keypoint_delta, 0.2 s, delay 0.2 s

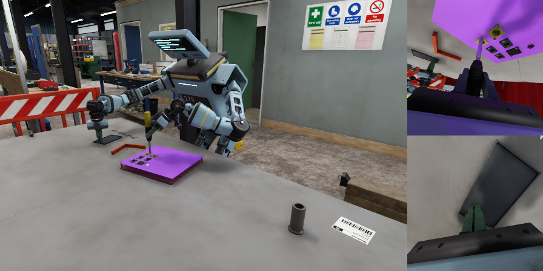R -633 508 1418, 0 100 0, 96 0 27, 2. L -270 384 1152, -73 69 -2, 2 0 -100, 30. Base. Camera 523, 0 32 95, 100 0 0

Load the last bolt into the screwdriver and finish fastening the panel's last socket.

R499501500506500501497500499 L500506500499500529501500470 B500500500
